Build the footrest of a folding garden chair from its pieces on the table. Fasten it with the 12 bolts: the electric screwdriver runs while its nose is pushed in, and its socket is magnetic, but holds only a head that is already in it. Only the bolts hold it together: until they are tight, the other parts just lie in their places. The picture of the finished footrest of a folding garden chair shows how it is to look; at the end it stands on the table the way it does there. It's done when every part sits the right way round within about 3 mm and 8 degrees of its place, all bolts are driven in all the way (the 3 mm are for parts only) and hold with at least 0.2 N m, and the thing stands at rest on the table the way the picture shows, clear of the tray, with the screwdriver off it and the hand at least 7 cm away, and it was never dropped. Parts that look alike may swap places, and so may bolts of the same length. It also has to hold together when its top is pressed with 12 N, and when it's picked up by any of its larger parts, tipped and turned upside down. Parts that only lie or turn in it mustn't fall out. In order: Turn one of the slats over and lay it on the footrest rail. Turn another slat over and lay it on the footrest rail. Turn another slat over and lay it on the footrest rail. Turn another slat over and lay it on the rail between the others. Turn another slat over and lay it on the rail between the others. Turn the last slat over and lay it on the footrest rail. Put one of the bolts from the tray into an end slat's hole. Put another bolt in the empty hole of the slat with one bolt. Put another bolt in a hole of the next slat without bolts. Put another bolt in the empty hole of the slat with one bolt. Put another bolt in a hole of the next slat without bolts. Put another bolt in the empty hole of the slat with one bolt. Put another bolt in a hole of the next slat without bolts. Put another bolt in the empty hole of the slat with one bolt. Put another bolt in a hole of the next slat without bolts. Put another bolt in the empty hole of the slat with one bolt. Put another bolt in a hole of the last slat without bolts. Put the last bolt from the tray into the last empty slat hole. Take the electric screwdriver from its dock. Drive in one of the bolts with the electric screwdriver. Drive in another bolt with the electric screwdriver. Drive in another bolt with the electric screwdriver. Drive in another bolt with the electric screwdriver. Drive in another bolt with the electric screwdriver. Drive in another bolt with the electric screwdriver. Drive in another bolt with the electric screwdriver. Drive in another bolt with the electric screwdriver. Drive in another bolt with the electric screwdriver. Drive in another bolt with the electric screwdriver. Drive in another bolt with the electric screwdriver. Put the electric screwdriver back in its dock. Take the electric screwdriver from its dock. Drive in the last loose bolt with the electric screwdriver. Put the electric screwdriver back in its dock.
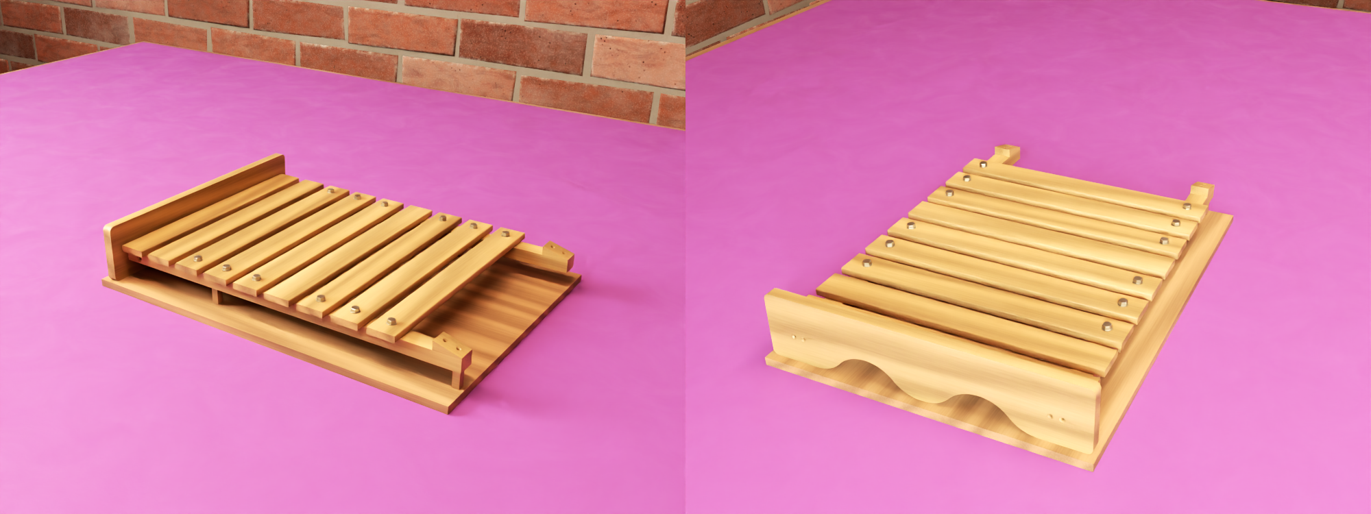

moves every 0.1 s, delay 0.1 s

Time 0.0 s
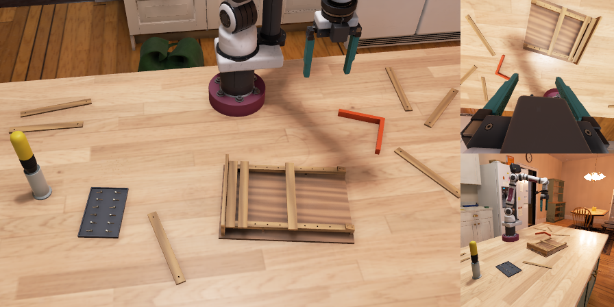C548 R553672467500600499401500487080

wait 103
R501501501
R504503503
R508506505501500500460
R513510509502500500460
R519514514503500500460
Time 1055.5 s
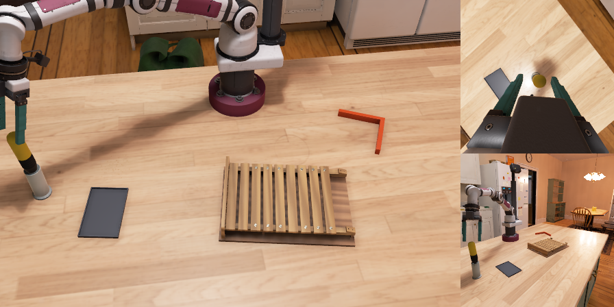C548 R378694442477594473422499563060

hold
hold
hold
hold
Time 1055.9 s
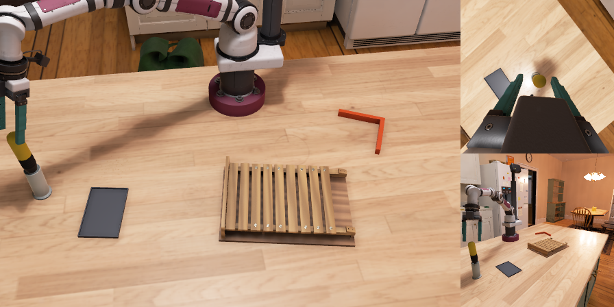C548 R378694442477594473422499563060

done
